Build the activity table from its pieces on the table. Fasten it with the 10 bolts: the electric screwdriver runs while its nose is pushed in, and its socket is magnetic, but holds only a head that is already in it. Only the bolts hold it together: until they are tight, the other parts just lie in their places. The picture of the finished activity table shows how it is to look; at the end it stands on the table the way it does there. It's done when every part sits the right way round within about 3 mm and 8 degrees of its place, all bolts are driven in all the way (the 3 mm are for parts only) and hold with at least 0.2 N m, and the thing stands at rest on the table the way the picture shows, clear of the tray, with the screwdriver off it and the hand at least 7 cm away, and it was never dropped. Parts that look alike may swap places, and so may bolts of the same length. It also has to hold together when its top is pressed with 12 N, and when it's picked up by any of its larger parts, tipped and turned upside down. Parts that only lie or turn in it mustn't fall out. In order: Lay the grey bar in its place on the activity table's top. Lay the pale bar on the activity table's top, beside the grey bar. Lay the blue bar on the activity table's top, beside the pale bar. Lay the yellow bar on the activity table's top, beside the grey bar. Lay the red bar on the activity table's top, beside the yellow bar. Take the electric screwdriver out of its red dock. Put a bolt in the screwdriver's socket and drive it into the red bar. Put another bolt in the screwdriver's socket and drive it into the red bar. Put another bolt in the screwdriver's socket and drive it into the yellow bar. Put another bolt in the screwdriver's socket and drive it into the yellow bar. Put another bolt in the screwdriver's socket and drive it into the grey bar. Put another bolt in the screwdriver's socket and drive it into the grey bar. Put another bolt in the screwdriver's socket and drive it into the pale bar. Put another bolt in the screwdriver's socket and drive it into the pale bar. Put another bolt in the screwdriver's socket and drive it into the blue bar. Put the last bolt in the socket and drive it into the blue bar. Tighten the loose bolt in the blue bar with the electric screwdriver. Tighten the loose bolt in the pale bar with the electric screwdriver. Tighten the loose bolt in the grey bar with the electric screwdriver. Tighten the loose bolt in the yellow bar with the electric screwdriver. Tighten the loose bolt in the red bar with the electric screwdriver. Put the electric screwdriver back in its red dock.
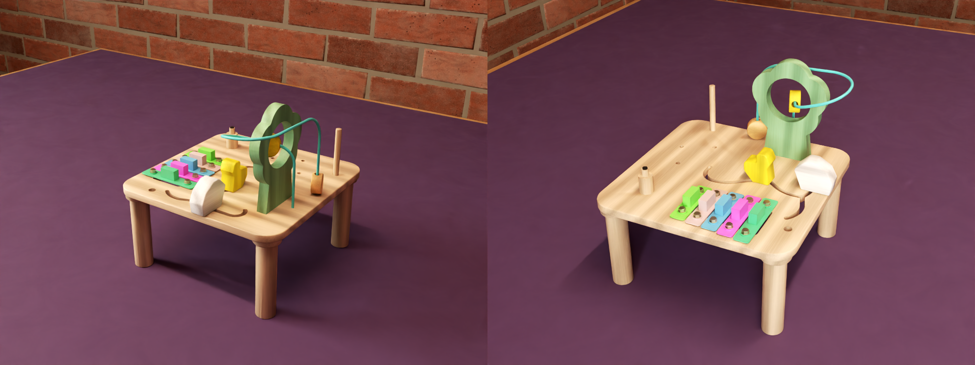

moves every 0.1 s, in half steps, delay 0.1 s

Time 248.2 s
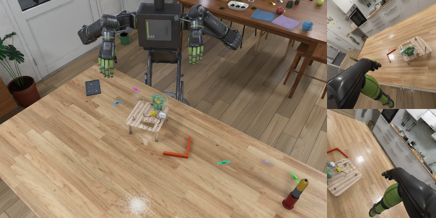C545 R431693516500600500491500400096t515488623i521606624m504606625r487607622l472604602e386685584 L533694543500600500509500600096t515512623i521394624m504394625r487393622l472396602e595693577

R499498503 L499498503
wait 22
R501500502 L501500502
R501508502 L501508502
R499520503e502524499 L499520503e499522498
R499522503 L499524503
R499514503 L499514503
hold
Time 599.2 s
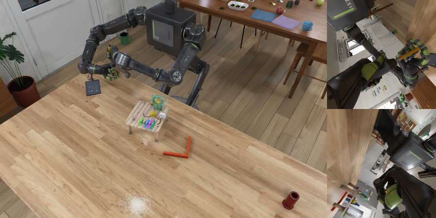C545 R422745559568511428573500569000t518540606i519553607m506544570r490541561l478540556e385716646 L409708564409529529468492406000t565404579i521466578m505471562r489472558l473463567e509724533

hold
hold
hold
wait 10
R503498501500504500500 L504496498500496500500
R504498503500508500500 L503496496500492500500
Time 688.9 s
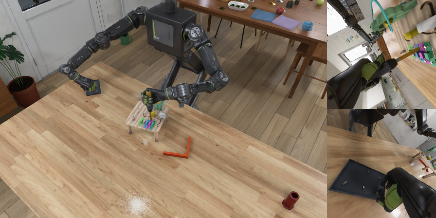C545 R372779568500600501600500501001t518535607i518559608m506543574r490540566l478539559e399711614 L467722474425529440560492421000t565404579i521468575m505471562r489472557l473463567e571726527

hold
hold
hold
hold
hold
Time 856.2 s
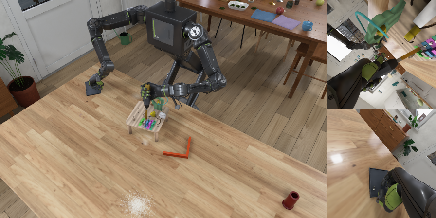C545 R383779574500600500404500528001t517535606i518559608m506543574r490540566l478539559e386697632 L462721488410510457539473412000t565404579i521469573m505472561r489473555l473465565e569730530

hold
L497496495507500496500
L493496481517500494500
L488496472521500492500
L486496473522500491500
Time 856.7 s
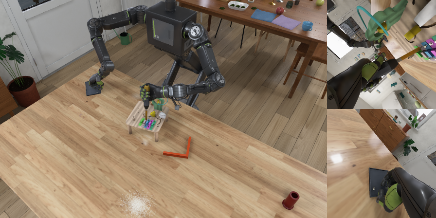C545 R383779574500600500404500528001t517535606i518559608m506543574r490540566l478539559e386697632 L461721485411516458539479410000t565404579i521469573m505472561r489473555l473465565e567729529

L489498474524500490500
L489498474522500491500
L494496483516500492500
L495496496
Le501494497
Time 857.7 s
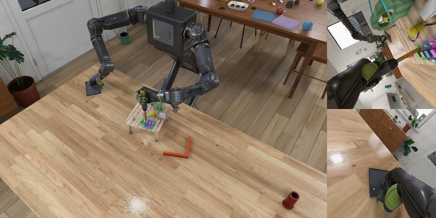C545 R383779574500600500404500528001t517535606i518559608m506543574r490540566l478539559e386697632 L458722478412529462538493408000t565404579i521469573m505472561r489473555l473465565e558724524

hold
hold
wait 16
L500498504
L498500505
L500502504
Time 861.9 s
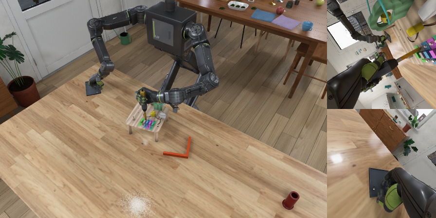C545 R383779574500600500404500528001t517535606i518559608m506543574r490540566l478539559e386697632 L458723479412529462538493408000t565404579i521469573m505472561r488473555l473465565e558725524

hold
hold
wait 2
L501498502
hold
hold
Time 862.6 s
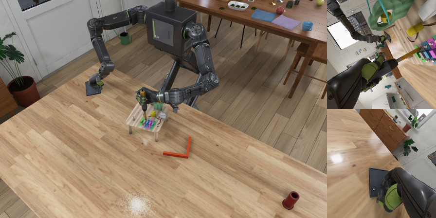C545 R383779574500600500404500528001t517535606i518559608m506543574r490540566l478539559e386697632 L458723479412530462538493408000t565404579i521469573m505472561r488473555l473465565e558725524

hold
hold
hold
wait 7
L501502502
L501504502
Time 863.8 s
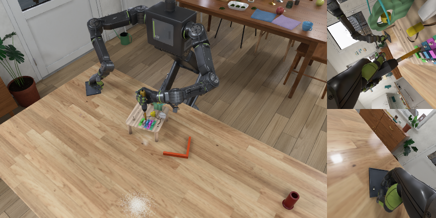C545 R383779574500600500404500528001t517535606i518559608m506543574r490540566l478539559e386697632 L458723479412530462538493408000t565404579i521469573m505472561r488473555l473465565e558725524

L499506503
L499510503
L499512503
L499512503l500500498
hold
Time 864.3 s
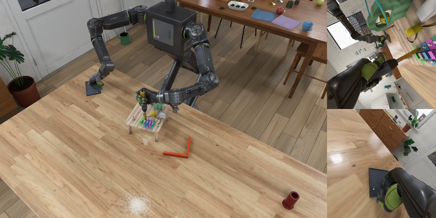C545 R383779574500600500404500528001t517535606i518559608m506543574r490540566l478539559e386697632 L458724479412530462538493408000t565404579i521469573m505472561r488473555l473465564e557725524

L500512500
L501514502
hold
L501514502
hold
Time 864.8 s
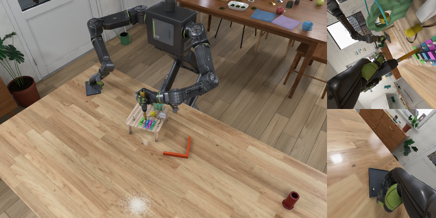C545 R383779574500600500404500528001t517535606i518559608m506543574r490540566l478539559e386697632 L458724479413530462538493408000t565404579i521469573m505472561r488473555l473465564e557725524

hold
Ll500500498
hold
hold
hold
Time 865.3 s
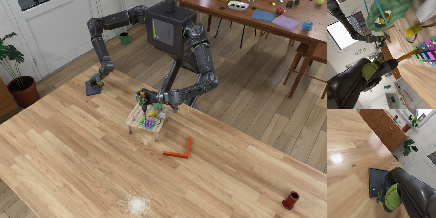C545 R383779574500600500404500528001t517535606i518559608m506543574r490540566l478539559e386697631 L458724479413530462538493408000t565404579i521469573m505472561r488473555l473466564e557725524

hold
hold
hold
hold
hold
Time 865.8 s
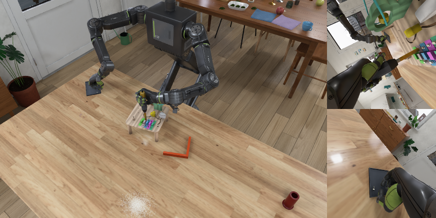C545 R383779574500600500404500528001t517535606i518559608m506543574r490540566l478539559e386697632 L458725479413530462538493408000t565404579i521469573m505472561r488473555l473466564e557725524

hold
hold
hold
hold
hold
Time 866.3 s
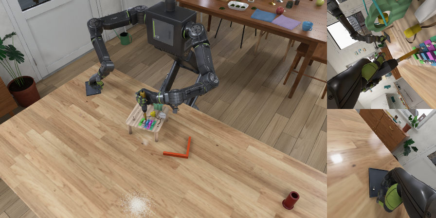C545 R383779574500600500404500528001t517535606i518559608m506543574r490540566l478539559e386697632 L458725479413530462538493408000t565404579i521469573m505472561r488473555l473466564e557725524

hold
hold
hold
hold
hold
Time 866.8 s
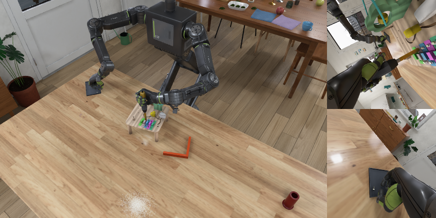C545 R383779574500600500404500528001t517535606i518559608m506543574r490540566l478539559e386697632 L458725479413530462538493408000t565404579i521469573m505472561r488473555l473466564e557725524

hold
Li500500496r500499497l500499498
hold
hold
hold
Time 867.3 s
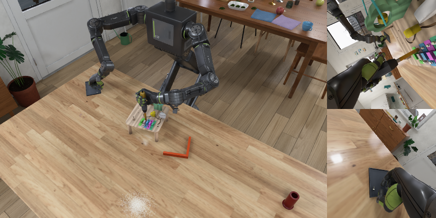C545 R383779574500600500404500528001t517535606i518559608m506543574r490540566l478539559e386697632 L458725479413530462538493408000t565404579i521470572m505472561r488473555l473466564e557725525

hold
hold
hold
hold
hold
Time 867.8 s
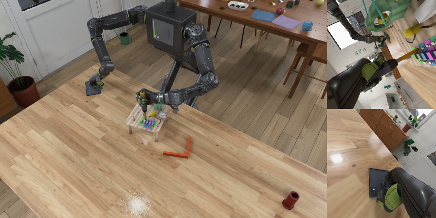C545 R383779574500600500404500528001t517535606i518559608m506543574r490540566l478539559e386697632 L458725479412530462538493408000t565404579i521470572m505472561r488473555l473466564e557725525

hold
hold
hold
hold
hold
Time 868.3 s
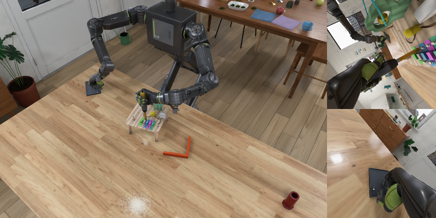C545 R383779574500600500404500528001t517535606i518559608m506543574r490540566l478539559e386697632 L458725479412530462538493408000t565404579i521470572m505472561r488473555l473466564e557725525

hold
hold
hold
hold
hold
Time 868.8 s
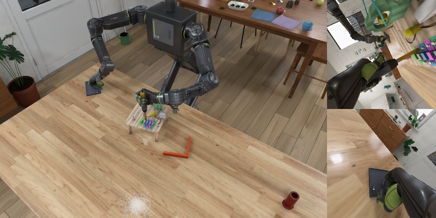C545 R383779574500600500404500528001t517535606i518559608m506543574r490540566l478539559e386697632 L458725479412530462538493408000t565404579i521470572m505472561r488473555l473466564e557725525

hold
hold
hold
hold
hold
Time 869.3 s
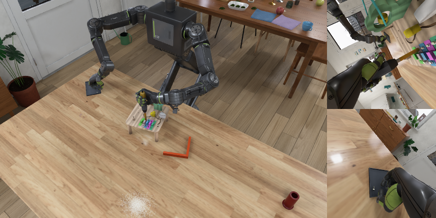C545 R383779574500600500404500528001t517535606i518559608m506543574r490540566l478539559e386697632 L458725479412530462538493408000t565404579i521470572m505472561r488473555l473466564e557725525

hold
hold
hold
hold
hold
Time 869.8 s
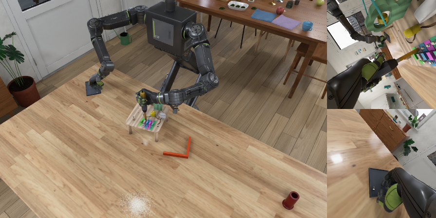C545 R383779574500600500404500528001t517535606i518559608m506543574r490540566l478539559e386697632 L458725479412530462538493408000t565404579i521470572m505472561r488473555l473466564e557725525

hold
hold
hold
hold
hold
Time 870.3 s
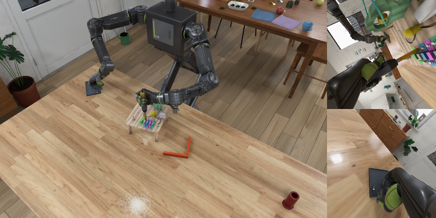C545 R383779574500600500404500528001t517535606i518559608m506543574r490540566l478539559e386697632 L458725479412530462538493408000t565404579i521470572m505472561r488473555l473466564e557725525

hold
hold
hold
hold
hold
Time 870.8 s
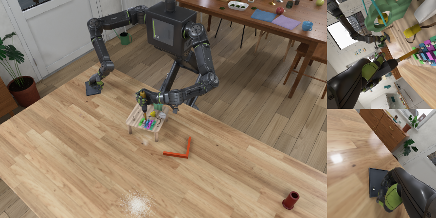C545 R383779574500600500404500528001t517535606i518559608m506543574r490540566l478539559e386697632 L458725479412530462538493408000t565404579i521470572m505472561r488473555l473466564e557725525

hold
hold
hold
hold
hold
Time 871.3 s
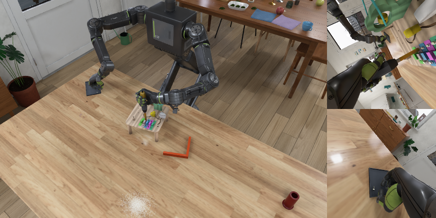C545 R383779574500600500404500528001t517535606i518559608m506543574r490540566l478539559e386697632 L458725479412530462538493408000t565404579i521470572m505472561r488473555l473466564e557725525

hold
hold
hold
hold
hold
